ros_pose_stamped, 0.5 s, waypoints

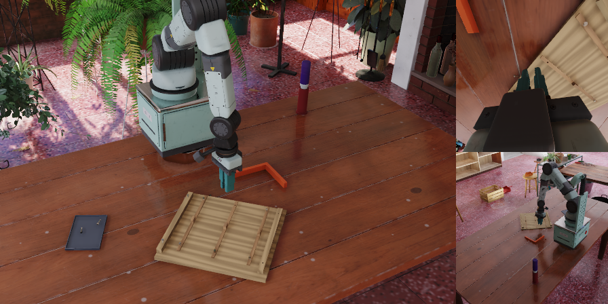R 346 -16 67, -1 5 -100, 100 8 0, 14. Camera 1553 -698 1068, -73 42 -54, 48 88 2
pose: {position: {x: 0.3462, y: -0.0159, z: 0.0668}, orientation: {x: -0.678, y: -0.734, z: -0.015, w: 0.018}}
gripper: {position: 0.0136}

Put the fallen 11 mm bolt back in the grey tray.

pose: {position: {x: 0.2974, y: -0.0284, z: 0.0538}, orientation: {x: -0.432, y: -0.901, z: -0.012, w: 0.027}}
